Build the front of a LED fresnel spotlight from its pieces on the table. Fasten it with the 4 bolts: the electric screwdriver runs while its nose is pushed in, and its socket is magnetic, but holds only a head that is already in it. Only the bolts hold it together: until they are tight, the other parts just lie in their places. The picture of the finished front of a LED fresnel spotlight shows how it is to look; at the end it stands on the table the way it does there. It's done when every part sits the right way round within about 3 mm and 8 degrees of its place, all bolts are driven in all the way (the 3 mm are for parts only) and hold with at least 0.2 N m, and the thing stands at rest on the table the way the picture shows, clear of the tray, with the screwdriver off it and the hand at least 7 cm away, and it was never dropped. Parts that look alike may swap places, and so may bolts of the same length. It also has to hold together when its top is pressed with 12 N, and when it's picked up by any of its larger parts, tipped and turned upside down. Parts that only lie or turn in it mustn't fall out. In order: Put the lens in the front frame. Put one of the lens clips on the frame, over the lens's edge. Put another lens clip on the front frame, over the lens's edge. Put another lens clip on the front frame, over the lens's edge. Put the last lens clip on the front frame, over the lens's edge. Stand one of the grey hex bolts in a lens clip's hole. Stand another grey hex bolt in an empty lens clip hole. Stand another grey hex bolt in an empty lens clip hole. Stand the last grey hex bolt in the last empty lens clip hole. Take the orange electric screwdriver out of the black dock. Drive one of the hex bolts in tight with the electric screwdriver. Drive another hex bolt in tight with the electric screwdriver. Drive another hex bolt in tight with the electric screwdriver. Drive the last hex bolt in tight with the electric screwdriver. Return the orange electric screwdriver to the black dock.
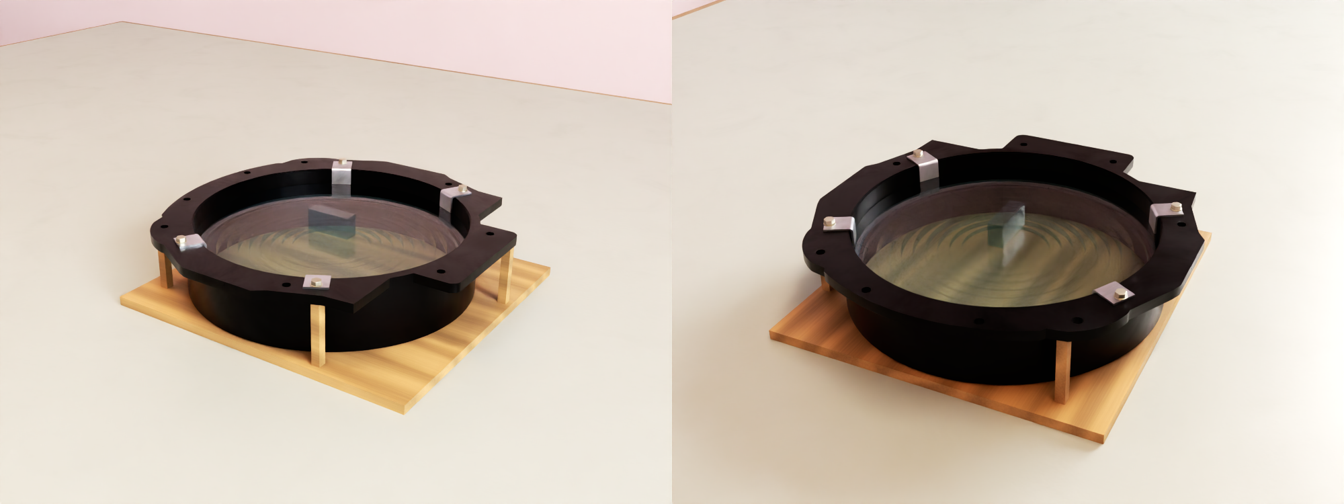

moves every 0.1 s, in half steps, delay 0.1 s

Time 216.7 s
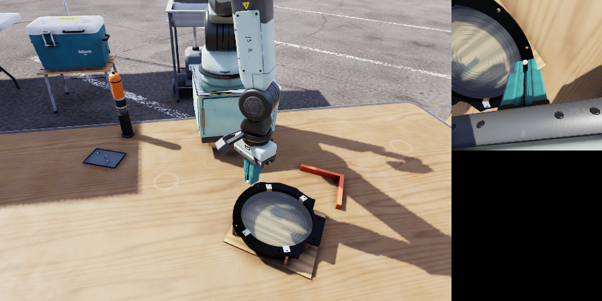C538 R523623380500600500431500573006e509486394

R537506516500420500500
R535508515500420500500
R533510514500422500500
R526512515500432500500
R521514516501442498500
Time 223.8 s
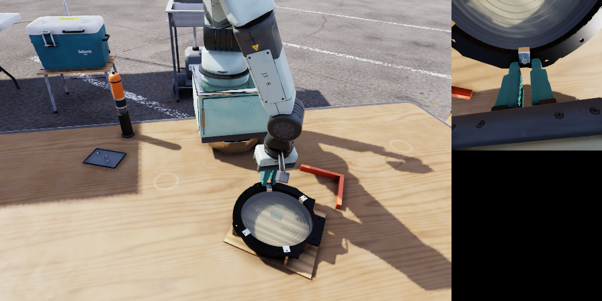C538 R535632387496598521402500481016e501502381

R500498500523500504500
R500500500518500501500
R500502500511500502500
hold
R501500498502500501500
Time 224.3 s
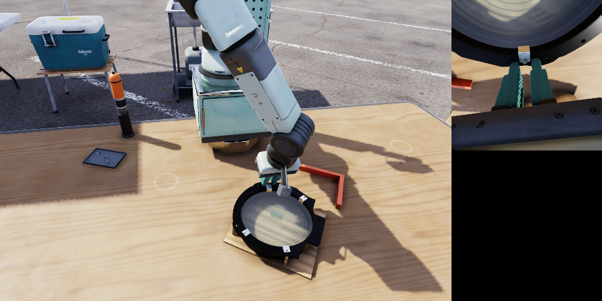C538 R535631387493592538402501481016e494510377

hold
hold
hold
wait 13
R500500500500500500484
hold
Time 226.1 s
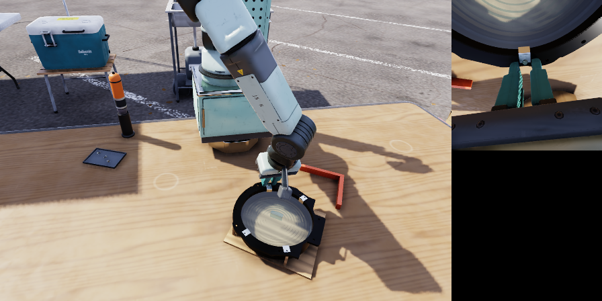C538 R535631387493592539402501481016e494511377

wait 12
R500502500
hold
R499504502498500499500
R499504502491500499500
R499504502487500499500
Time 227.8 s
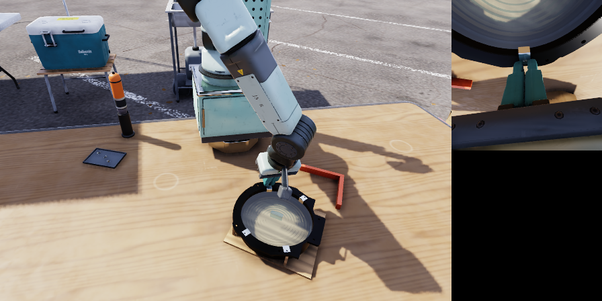C538 R535631387493592539402501481006e494511377

R499504502482498499500
R499506502479498500500
R499506502478500499500
R499506502480500498500
R499506502482500499500
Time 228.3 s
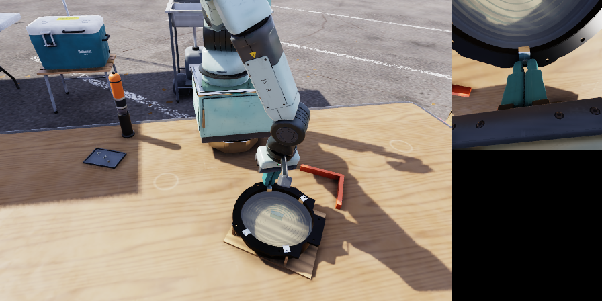C538 R535632387494597522402498480006e501503380

R499504502484500500500
R500504500487500499500
R500504500489500498500
R500504500491500499500
R500504500493500500500
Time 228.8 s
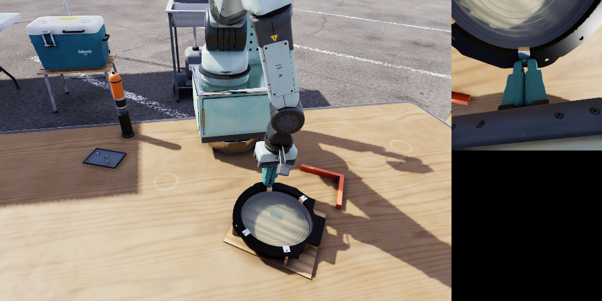C538 R535632388495600509402497481006e513496385

R500504500493500500500
R500504500493500500500
R500504500493500500500
R500502500496500500500
R498502499493500500500e525498509
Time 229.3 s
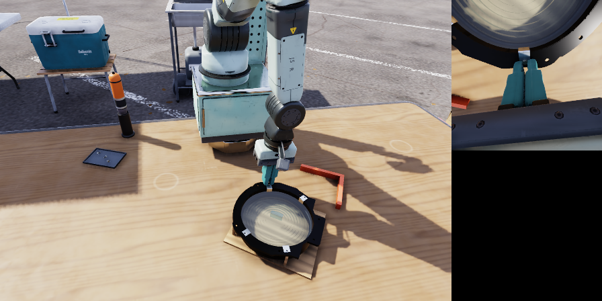C538 R535632388495600502402496481006e524493390

R498504499493492500500e519500506
R496504500496462500500
R494502499498438499500
R494502499500442500500
R496502500500462500500
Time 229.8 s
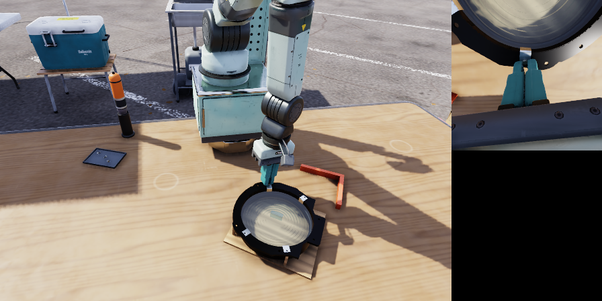C538 R534632388496600497409495460006e526493391

R499502502500494500500e506502501
R501502503500524500500
R505502503502558501500
R508502502502586501500
R511502502500604500500e509504501
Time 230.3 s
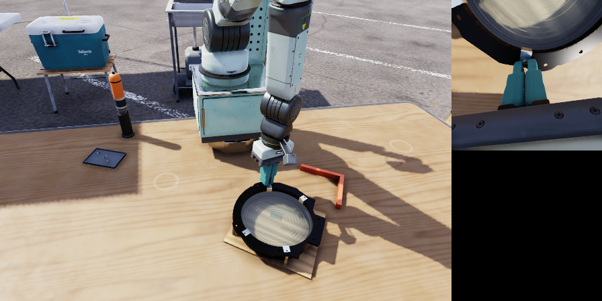C538 R535632388496600497407495463006e527493391

R512504500500614500500
R511504497500616500500
R510504494500616500500
R508502493501620498500
R507502492501620498500
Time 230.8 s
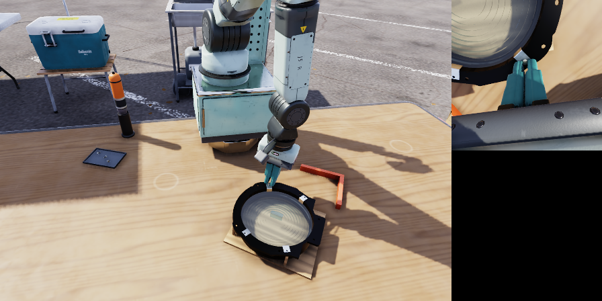C538 R537632387495600501417495555006e528493391

R503502490500616500500
R502502489500618500500
R500502488500620500500
R500502488502616501500
R497504489502616501500
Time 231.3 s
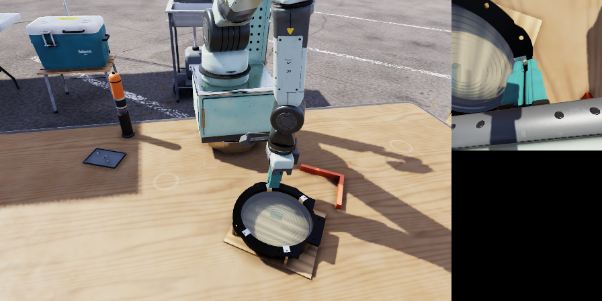C538 R539632385500600505505495600006e525494390

R493502492500616500500
R492502493498616499500
R490504494500616500500
R489504496502618501500
R488504498500618500500
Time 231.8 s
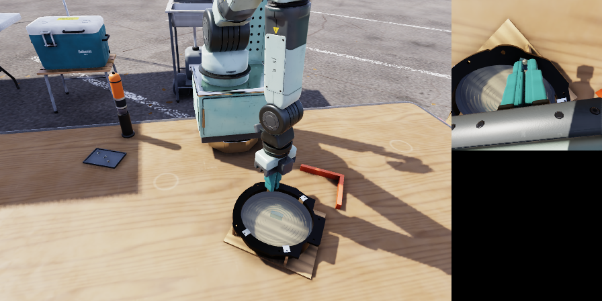C538 R537632382505600503588494547006e525493390

R488504500499614502500
R489504503500618500500
R490504506500618500500
R492504507500616500500
R492504509502618501500
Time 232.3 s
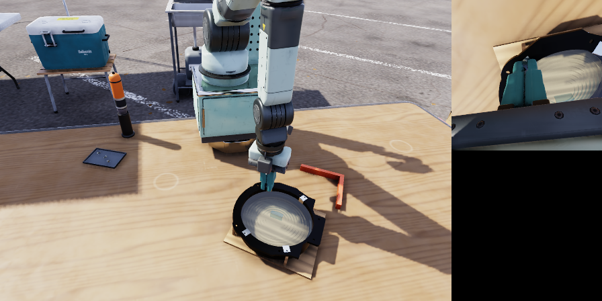C538 R534632382506600498585494448006e524493390

R496504511502616501500
R498502512500616500500
R500502512500616500500
R502502513500616500500
R505502512500614500500e509502501
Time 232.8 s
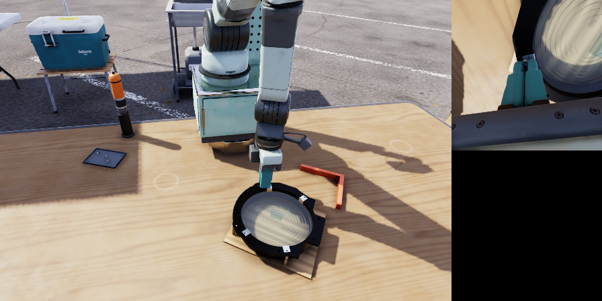C538 R533632385502600494498494400006e524493390

R506502510501614498500
R507502508501612498500
R508502507500610500500
R509502505500594500500
R508502502500570500500
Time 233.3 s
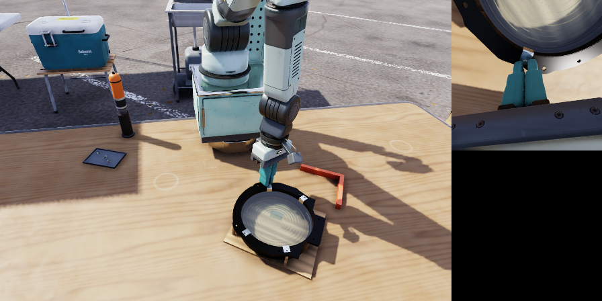C538 R534632387497600495420495441006e524493390

R504502500501544498500
hold
R500502500500506500500
hold
R500502500
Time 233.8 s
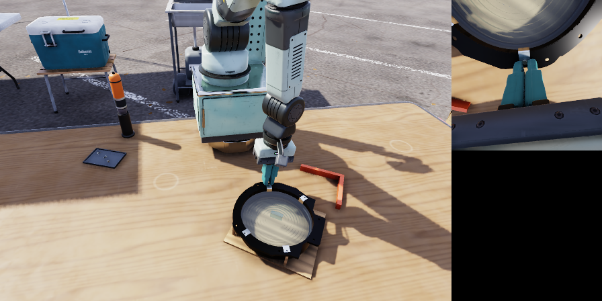C538 R535632388496600497402495483006e524493390

hold
R500500500
R500498500
R500498500500500500500
hold
hold
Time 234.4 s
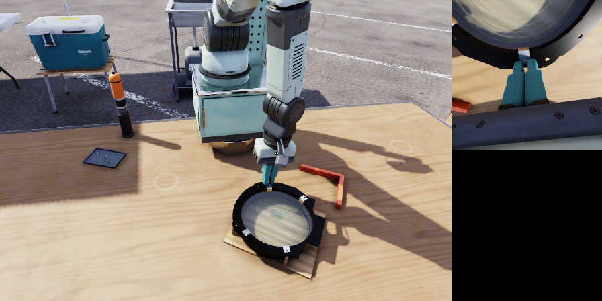C538 R535632388495600497402495483006e524493390

hold
hold
hold
hold
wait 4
R500500500500500500514
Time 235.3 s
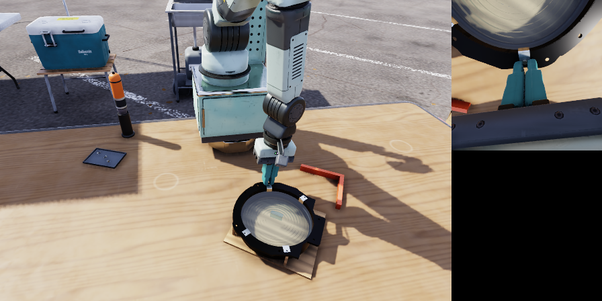C538 R535632388495600497402495483006e524493390

R500500500500500500510
hold
hold
hold
hold
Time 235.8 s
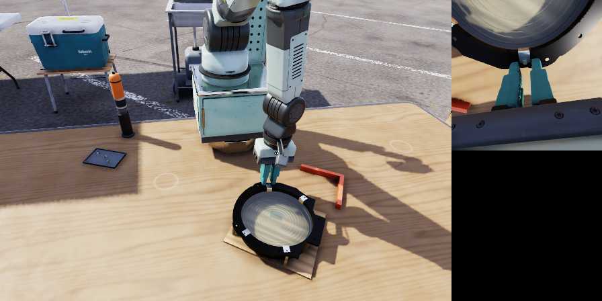C538 R535632388495600497402495483016e524493390

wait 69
R501496498
R502492497
R500484493
R497478489502498501495
R484476484504496500500
R459476479509492501500
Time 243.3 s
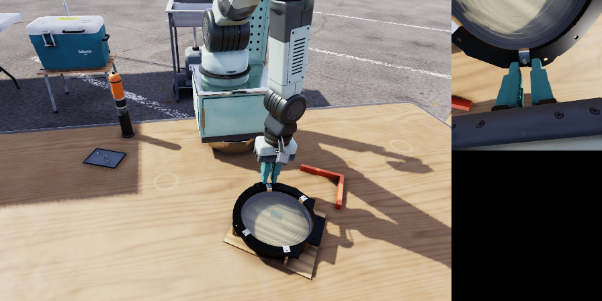C538 R535629386495600498402495483016e526490393

R434480474515488502500
R420486466519484504500
R409492462523482504500
R405494464523482504500
R398496469522482506500
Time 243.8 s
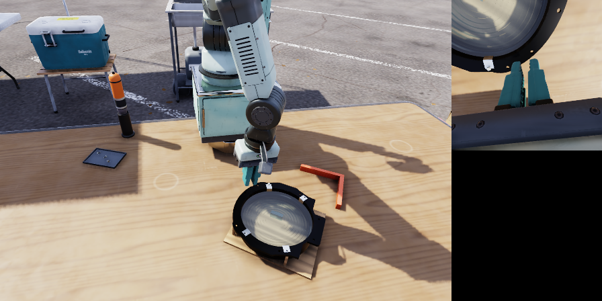C538 R519625379493599510404496472011e494492389

R397496478519482506500
R390498483519482506500
R389498489521482507500
R391502497520482509500
R391504505519482511500
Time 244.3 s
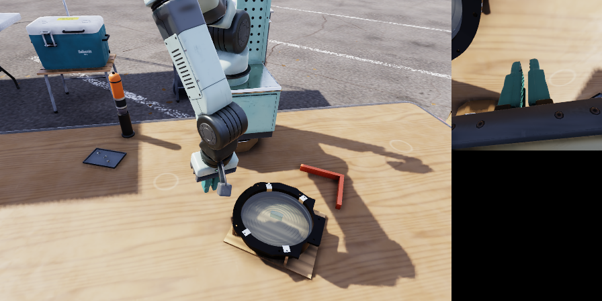C538 R492624373485595526410498457011e473499390

R398506513517484510500
R400506518517484510500
R399506527517484510500
R399506535516482512500
R401508540516484512500
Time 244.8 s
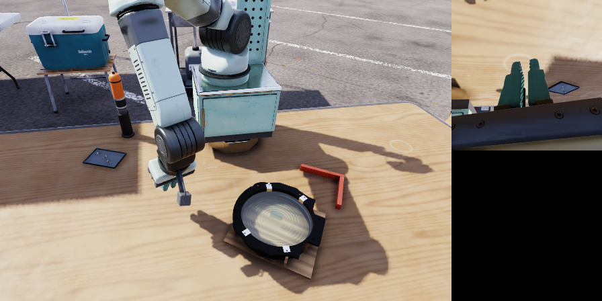C538 R465625377473588538417499444011e464503391

R405508545516484512500
R407508550515486513500
R408510556514486512500
R413512559514486512500
R418512563514484512500
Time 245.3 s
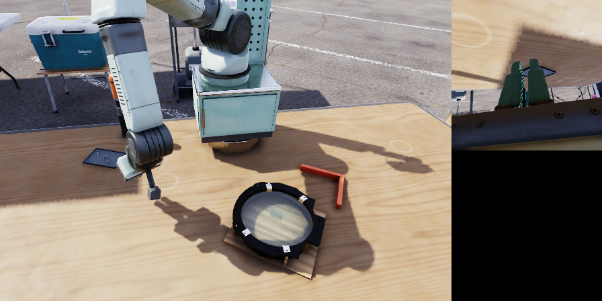C538 R441628389458579545426499433011e458506393

R423512566514484512500
R426514573514486512500e476522505
R432518574511488513500
R436522576511488513500
R446526570509488512500
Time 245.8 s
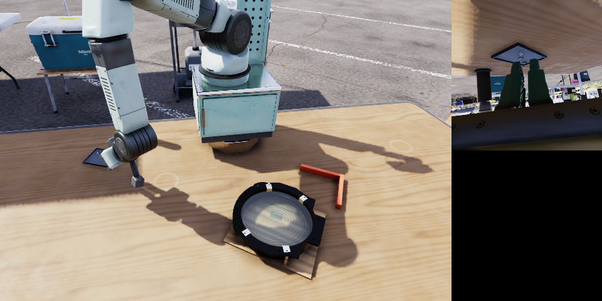C538 R420631406444568548435500424011e452511394

R457530563508488509500
R471528543505492507500e479540497
R484524523
R492516509501498503500
hold
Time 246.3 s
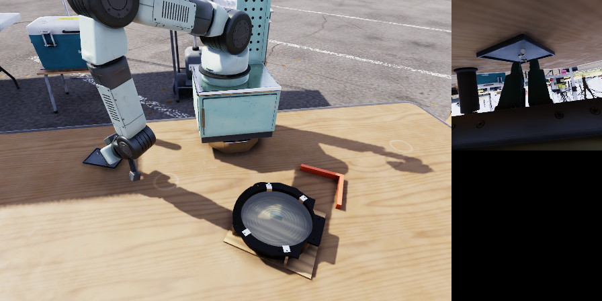C538 R410638420436561547441500419011e447521393

hold
R500500500
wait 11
R499502502
R496506502
R495508504
R495506504
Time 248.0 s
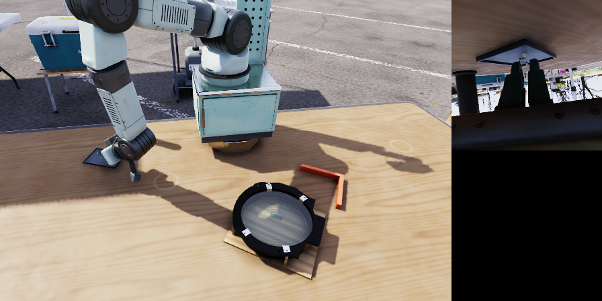C538 R410640420435560547441500419011e447523392

R495506504
R494506503
R494506503
R496506502
R499506502
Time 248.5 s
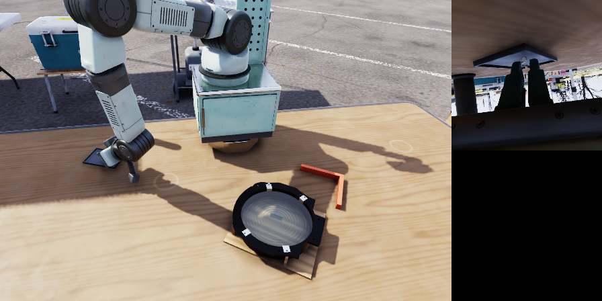C538 R408641421435560547441500419011e446524393

R500506500
R500504500
R500504500
R500504500
R500500500
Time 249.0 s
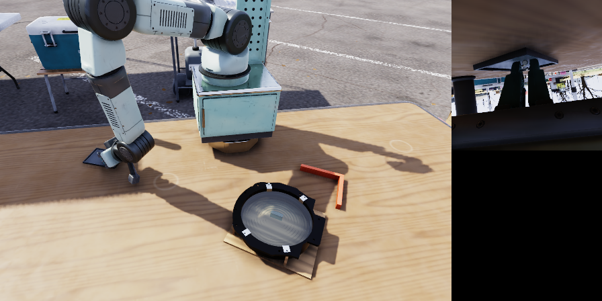C538 R408643422435560547441500419011e446526392

hold
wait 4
R501500498500500500489
hold
hold
hold
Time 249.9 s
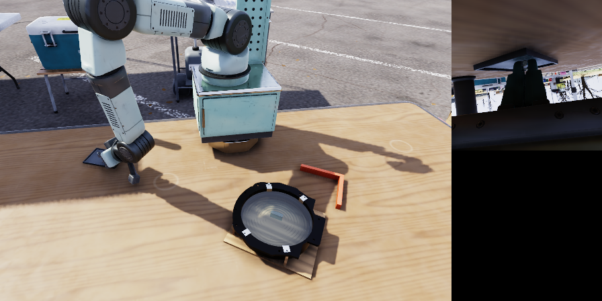C538 R408643421435560547441500419006e446525392

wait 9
R500496500
R500488500
R505476496499496497500
R516466484494482490500
R529460466489464482500
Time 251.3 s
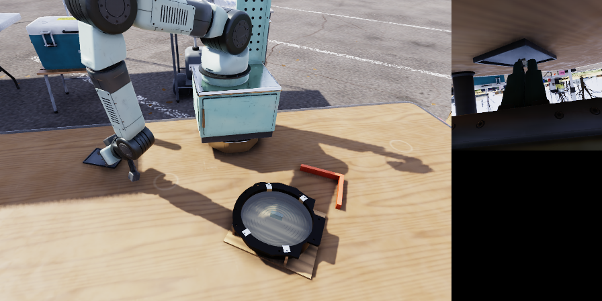C538 R409639421435561545443500418006e446523393

R542464450489448475500
R548470436490438469500e513426537
R546474420491432467500
R544476412494428467500
R544482415500430468500
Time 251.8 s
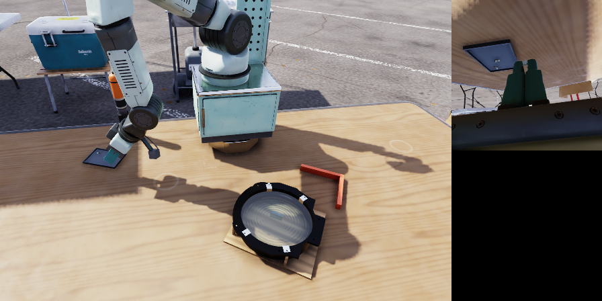C538 R420631405439579506490500400006e451504400

R551484419505428468500
R560488431508428470500
R575488442510426471500
R586490450513426473500
R593490459516426477500
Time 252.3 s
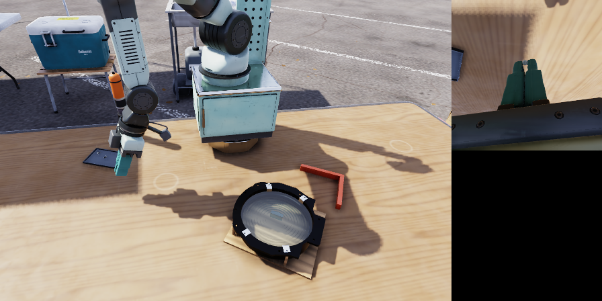C538 R436627387468593481553500415006e456492407

R598490466517426482500
R602490475520428486500
R604490479520428489500
R603492481519426490500
R602494478519424495500
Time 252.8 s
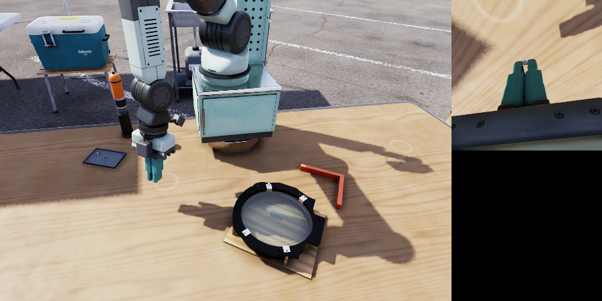C538 R459625380492598484591501459006e468486404

R602494478518424497500
R608494477516422500500
R603496476512422502500
R607498478510418503500
R603498481506420501500
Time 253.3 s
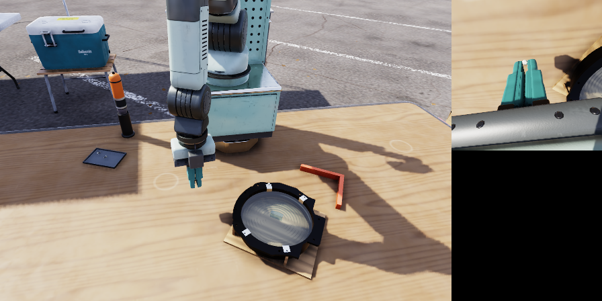C538 R489623374500600498594501534006e491485396

R608498484504420500500
R610498485502418501500
R607498490500420500500
R607498494498420499500
R607500499498418499500
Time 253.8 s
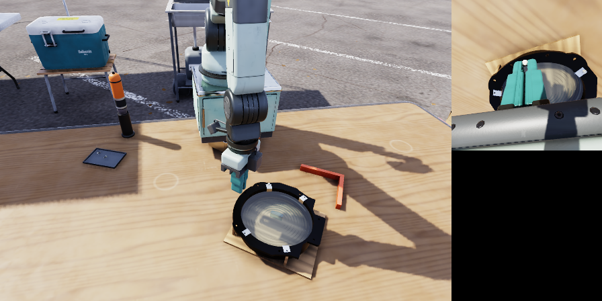C538 R516622371500600500548500588006e510486394

R607502502500418500500
R607504506500418500500e562510505
R602504510500420500500
R601506517501418498500
R596510518501424498500
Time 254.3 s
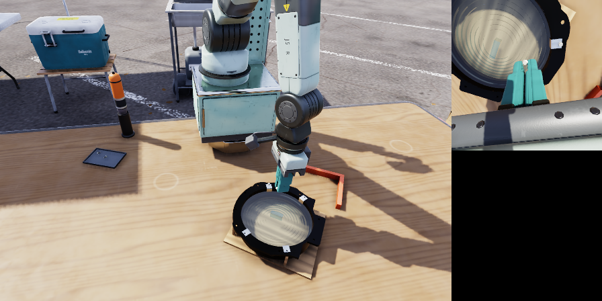C538 R544623373500600499476501597006e526488396

R581514516498434499500
R564518513498448499500
R537518507500468500500
R519514504500484500500
R508508502
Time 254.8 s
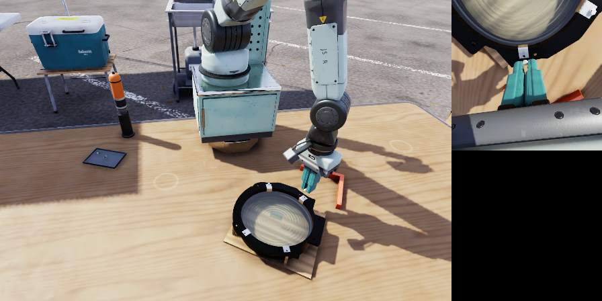C538 R560627376500600499436501577006e535492395

hold
R500500500500500500500
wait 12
R498502499
R498504496
R496506495
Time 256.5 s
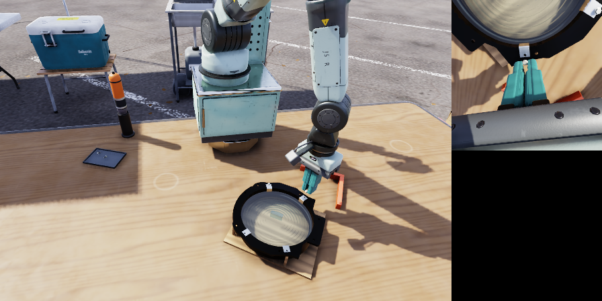C538 R560628376500600499434501575006e536493395

R495506497502500501500
R497506498
R498508499
R500508500
hold
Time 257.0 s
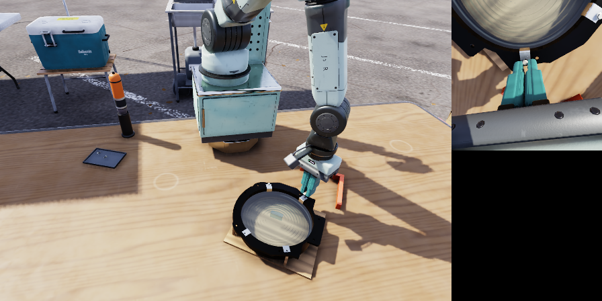C538 R560629375500600500434500575006e536495393

R500504500
R500504500
R500506500
hold
R500504500
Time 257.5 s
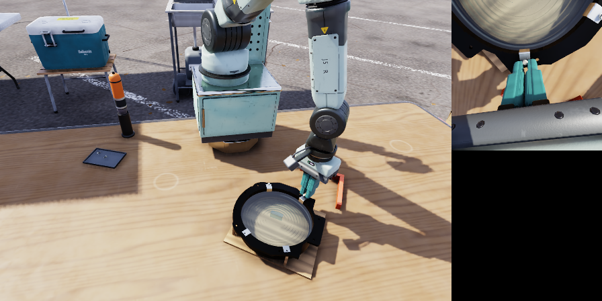C538 R560631375500600500434500575006e537496393

R500504500
R500504500
R500504500
R500504500
R500500500
hold
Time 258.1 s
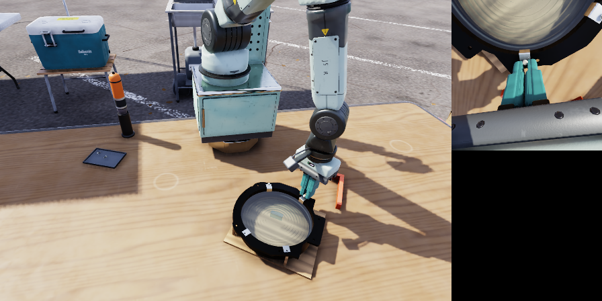C538 R560631375500600500434500575006e537496393

hold
hold
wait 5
R502500501500506500500
R502500501500514500500
R503500499500512500500
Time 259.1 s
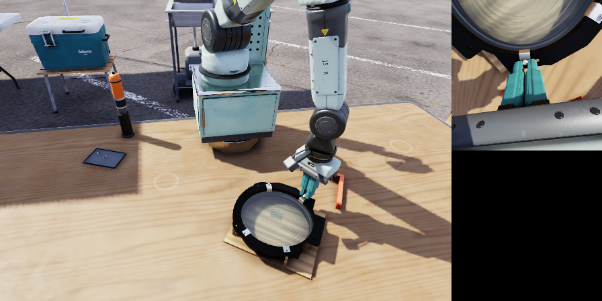C538 R560631376500600500435500576006e537496393

R501502498
R500504500
R500506500
hold
R499504502
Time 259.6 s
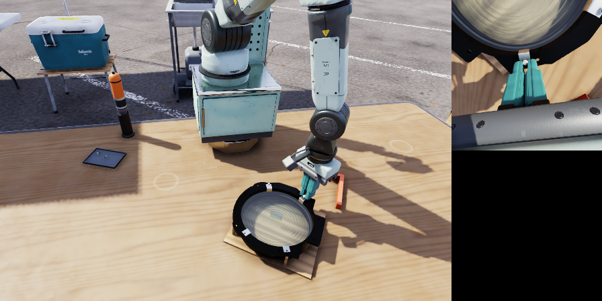C538 R560632375500600500439500579006e538497393

hold
R499504502
R500500500
hold
hold
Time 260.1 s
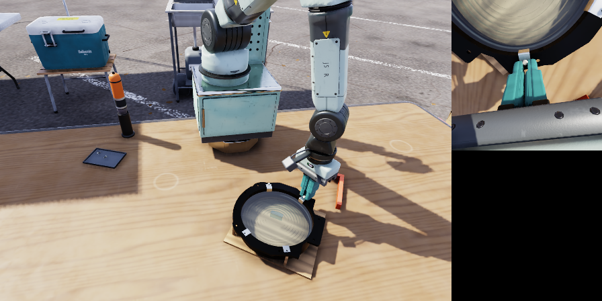C538 R560633375500600499439501579006e539497393

hold
hold
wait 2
R499500502500500500515
R499500502500500500510
hold
